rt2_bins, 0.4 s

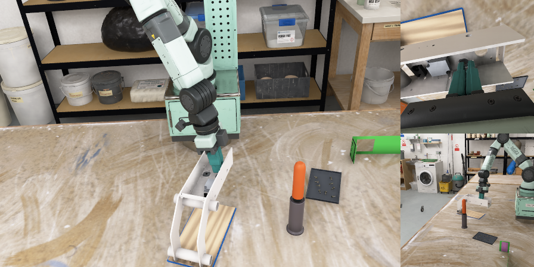R 386 53 916, 6 18 -98, -95 31 0, 6. Camera 1247 88 1579, -84 -8 -54, -4 100 -8

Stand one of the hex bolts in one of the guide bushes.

0 128 128 125 128 128 128 254
